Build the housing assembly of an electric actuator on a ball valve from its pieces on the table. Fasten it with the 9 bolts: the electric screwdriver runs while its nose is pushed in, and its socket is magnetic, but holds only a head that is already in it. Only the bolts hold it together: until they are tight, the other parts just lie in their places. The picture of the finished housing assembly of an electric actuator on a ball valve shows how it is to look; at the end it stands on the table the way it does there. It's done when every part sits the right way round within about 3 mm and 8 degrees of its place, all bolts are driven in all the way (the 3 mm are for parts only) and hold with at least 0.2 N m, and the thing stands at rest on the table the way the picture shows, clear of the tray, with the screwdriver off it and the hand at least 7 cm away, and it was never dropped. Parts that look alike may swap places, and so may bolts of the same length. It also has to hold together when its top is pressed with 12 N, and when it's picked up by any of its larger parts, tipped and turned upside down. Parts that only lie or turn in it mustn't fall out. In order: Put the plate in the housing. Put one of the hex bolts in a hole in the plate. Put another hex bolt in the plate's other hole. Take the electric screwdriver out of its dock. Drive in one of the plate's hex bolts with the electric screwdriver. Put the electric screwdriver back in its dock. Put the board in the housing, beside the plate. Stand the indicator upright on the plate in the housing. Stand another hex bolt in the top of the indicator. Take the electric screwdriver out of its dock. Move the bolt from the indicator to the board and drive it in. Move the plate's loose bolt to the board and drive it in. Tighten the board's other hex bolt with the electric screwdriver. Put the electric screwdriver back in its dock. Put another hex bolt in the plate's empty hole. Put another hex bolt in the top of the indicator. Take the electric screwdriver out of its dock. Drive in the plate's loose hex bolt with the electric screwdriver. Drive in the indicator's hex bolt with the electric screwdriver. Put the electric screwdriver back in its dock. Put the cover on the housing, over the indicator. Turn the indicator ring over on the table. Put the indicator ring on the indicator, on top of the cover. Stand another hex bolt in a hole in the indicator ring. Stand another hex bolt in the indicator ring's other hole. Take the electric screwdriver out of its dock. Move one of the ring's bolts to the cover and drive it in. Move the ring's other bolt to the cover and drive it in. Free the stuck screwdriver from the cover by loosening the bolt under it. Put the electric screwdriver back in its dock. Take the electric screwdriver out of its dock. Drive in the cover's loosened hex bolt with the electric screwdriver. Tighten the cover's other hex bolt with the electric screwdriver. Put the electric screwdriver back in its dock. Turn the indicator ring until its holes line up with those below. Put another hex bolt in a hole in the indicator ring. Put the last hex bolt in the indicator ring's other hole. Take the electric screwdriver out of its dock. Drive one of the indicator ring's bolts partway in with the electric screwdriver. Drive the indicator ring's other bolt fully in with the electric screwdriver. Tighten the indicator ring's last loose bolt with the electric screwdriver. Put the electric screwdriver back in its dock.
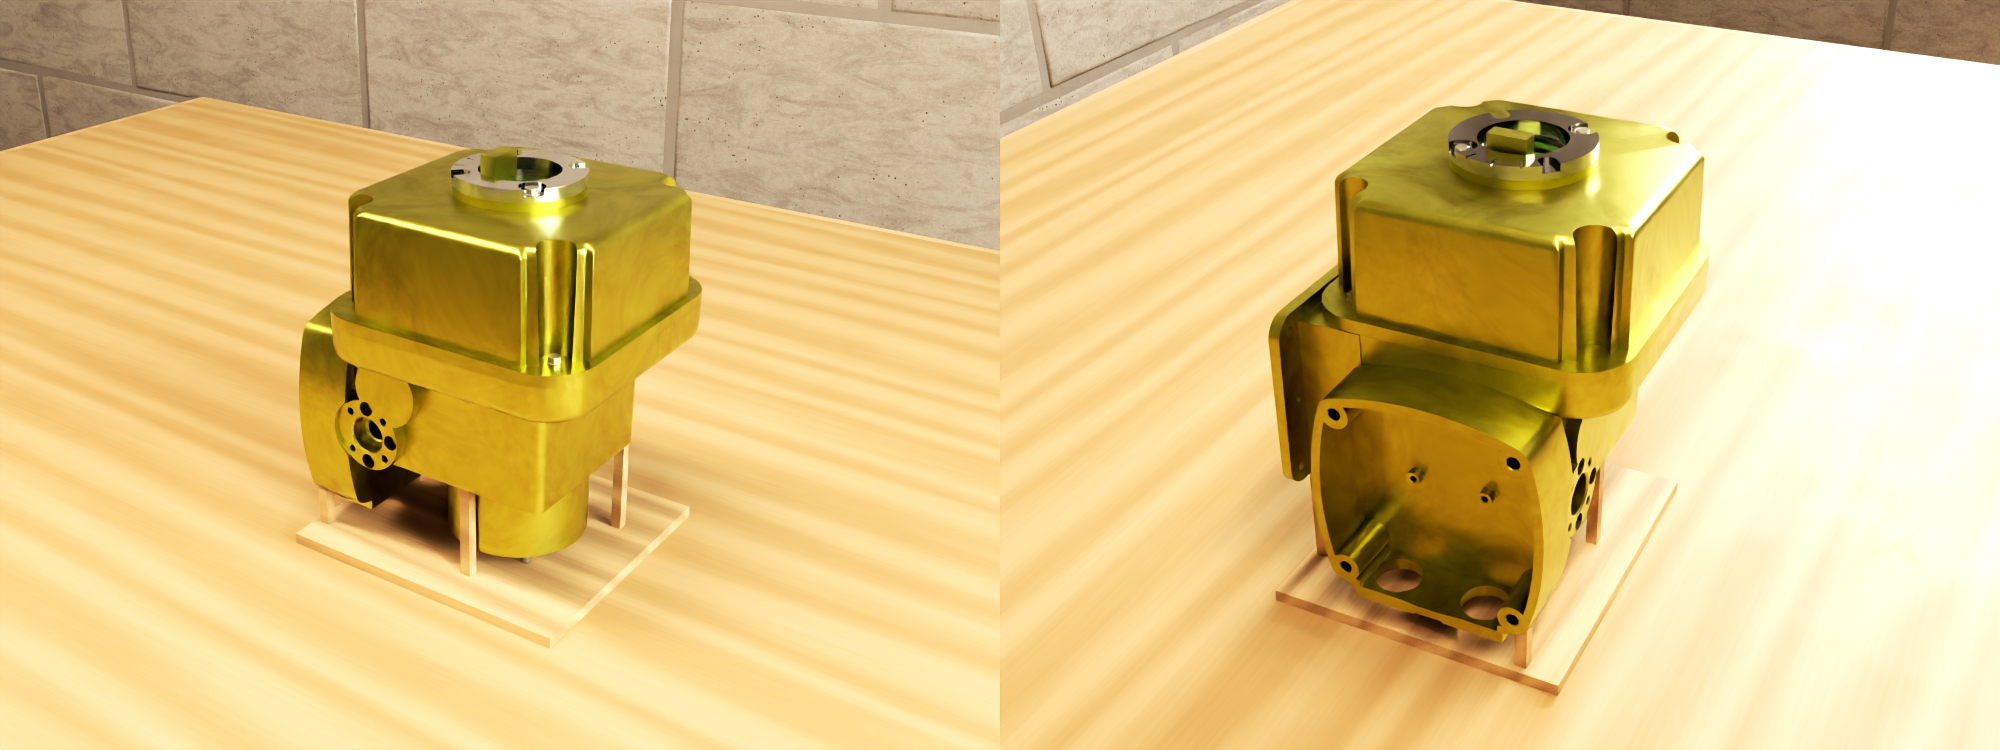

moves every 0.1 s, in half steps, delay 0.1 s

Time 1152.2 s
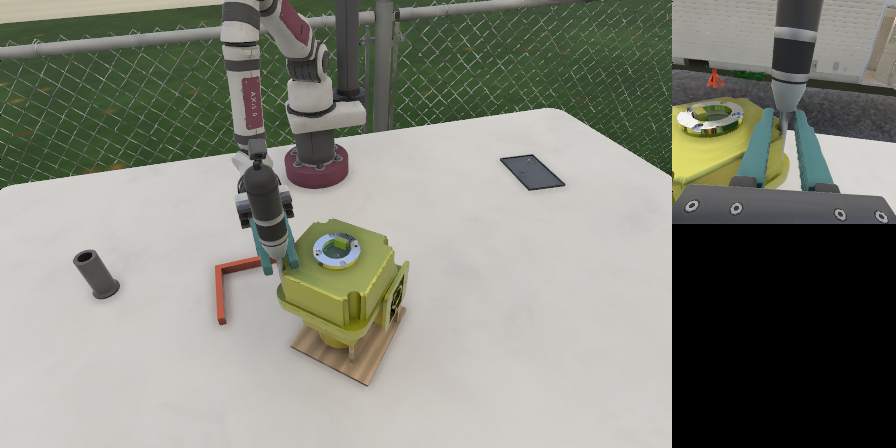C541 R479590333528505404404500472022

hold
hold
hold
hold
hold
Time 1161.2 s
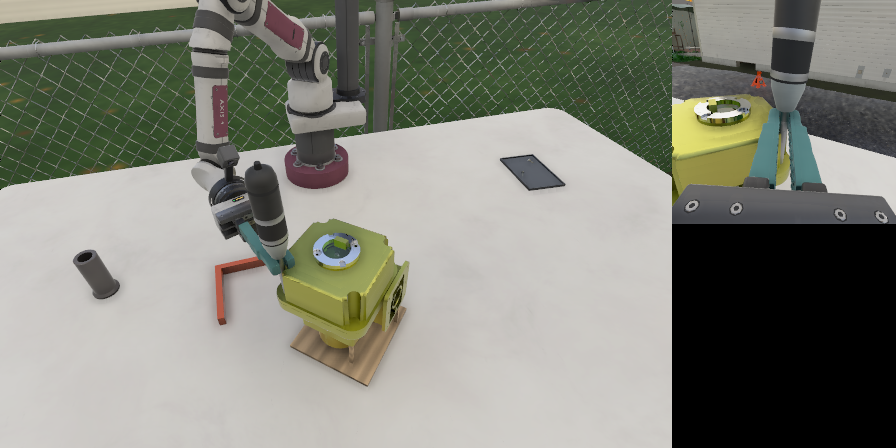C541 R480590333559504419419502441009

R500498500499472503500
R500498500498472501500
R500498500498470501500
R500498500498470501500
R500498500498472501500
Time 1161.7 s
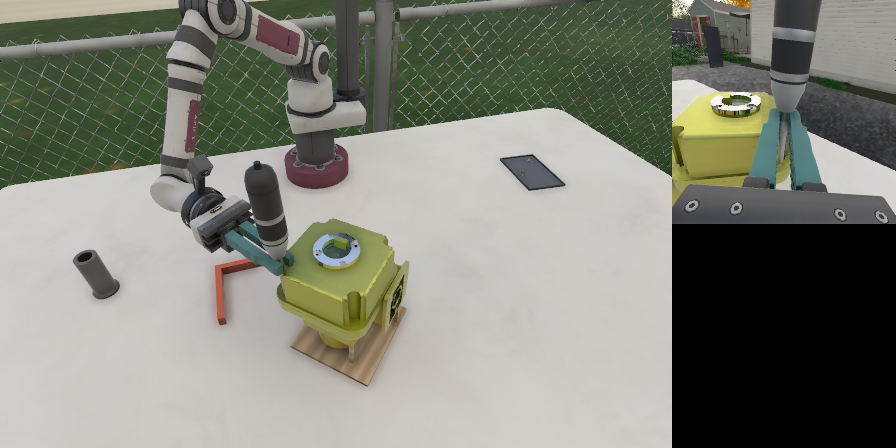C541 R481590334579505439439501421009

R500500500498472501500
R500500500498472501500
R501500502497472499500
R499498503497472499500
R501498502498472501500
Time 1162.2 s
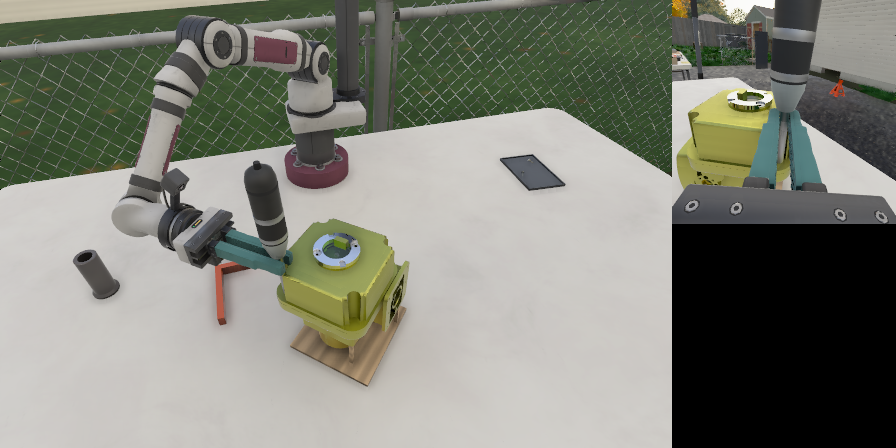C541 R481590335593504463463501407009

R501500502498476501500
hold
R500500500499496498500
hold
hold
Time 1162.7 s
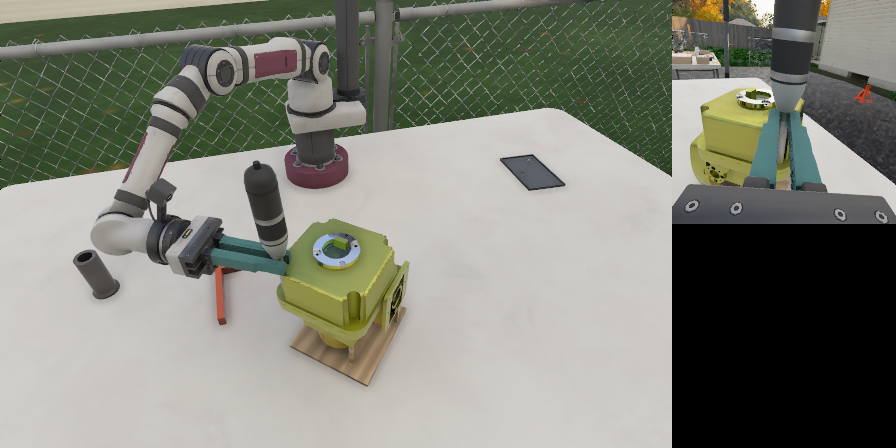C541 R481590335597505474474501403009

R500500500498500501515
R500500500498500501513
hold
hold
hold
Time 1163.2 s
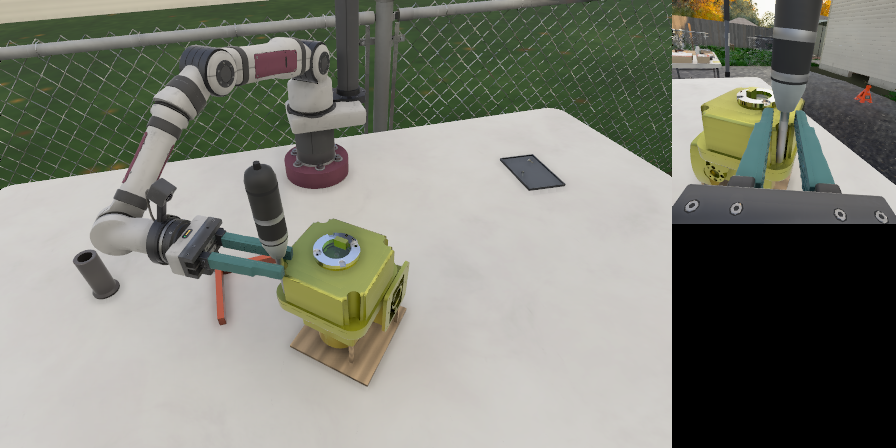C541 R481590335597505474474500403022

hold
hold
hold
hold
hold
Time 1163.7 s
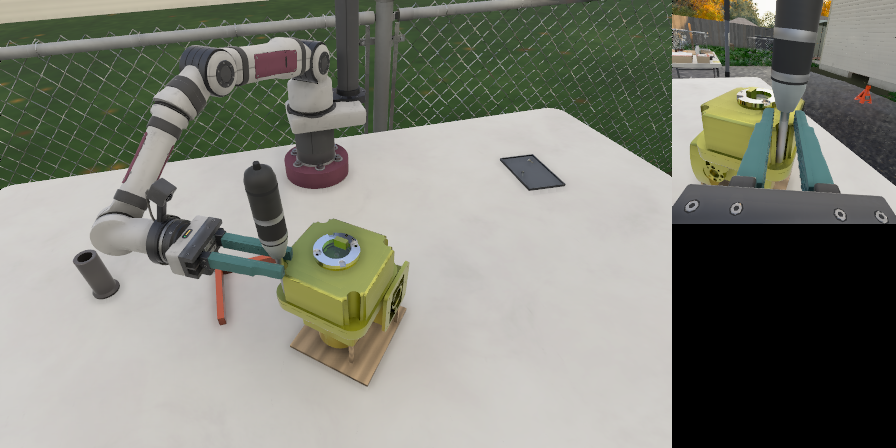C541 R481590335597505474474500403022

hold
hold
hold
hold
hold
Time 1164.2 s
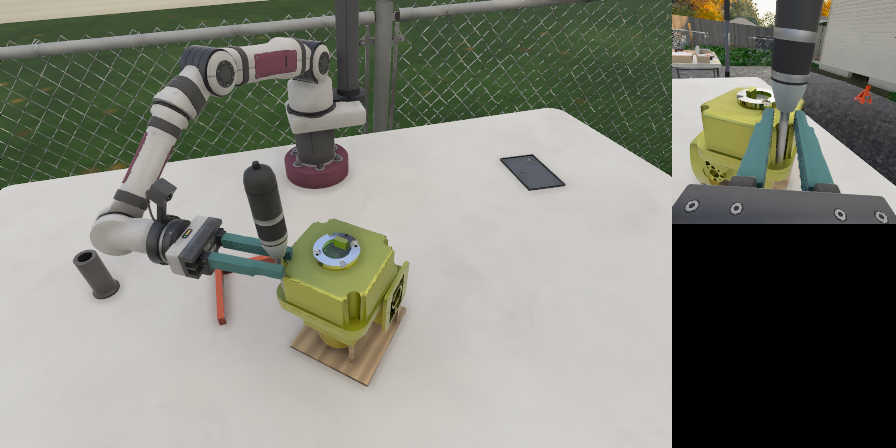C541 R481590335597505474474500403022

hold
R501500497499512498500
R501500497499528498500
R500498496500538500500
R498500496501538502500
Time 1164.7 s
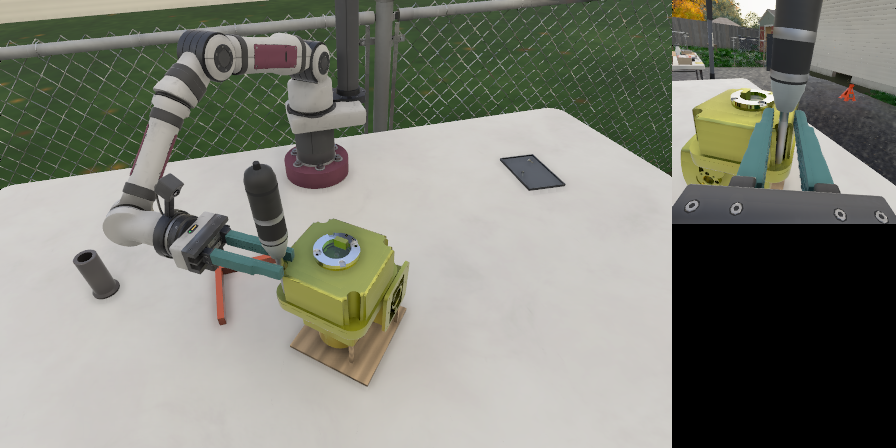C541 R481590334591504458458500409022

R498500496501538502500
R499498498500538500500
R501498497500540500500
R501500497500538500500
R499500498502538499500
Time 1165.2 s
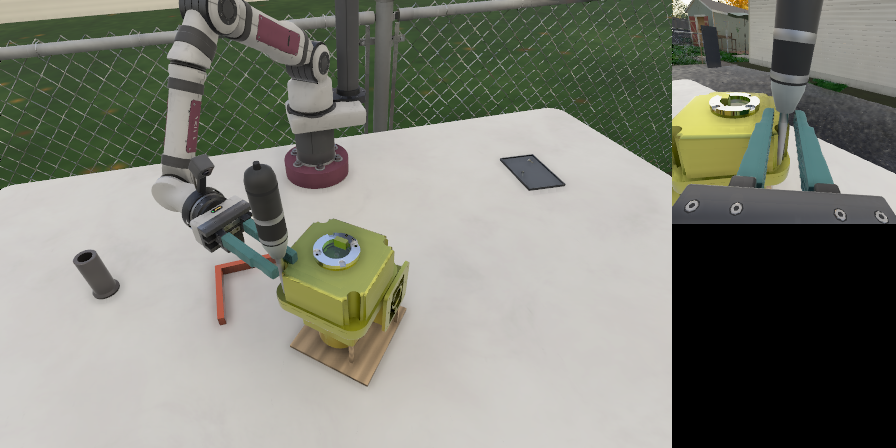C541 R480590333570504429429500430022

R497500499502538499500
R499500498500538500500
R499498498500540500500
R497500499500540500500
R496500497500540500500
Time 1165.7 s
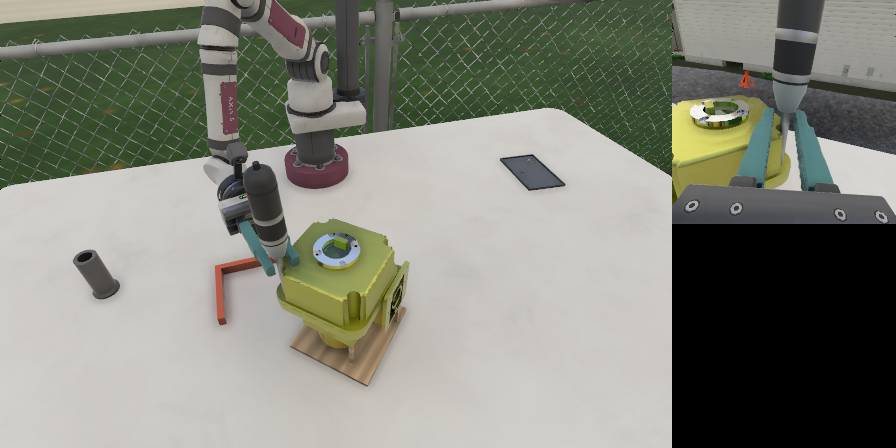C541 R480590333540504409409501460022

R496502497500528500500
hold
hold
R500500500500500500500
hold
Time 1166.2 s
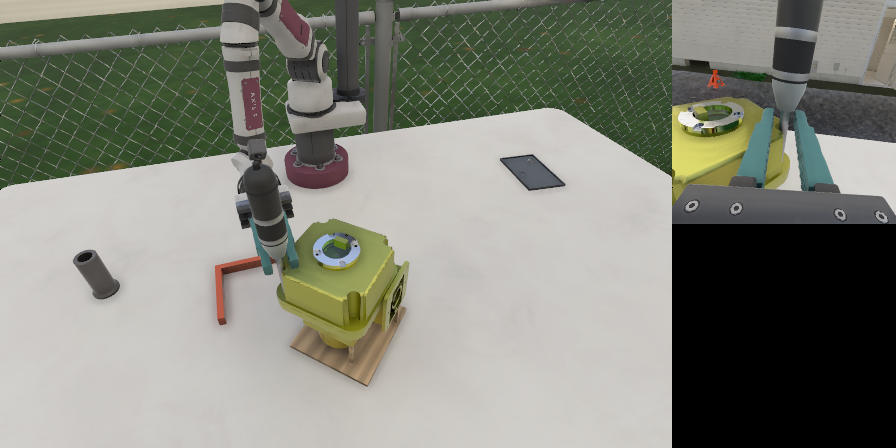C541 R479590333529504404404501471022

hold
hold
hold
hold
hold
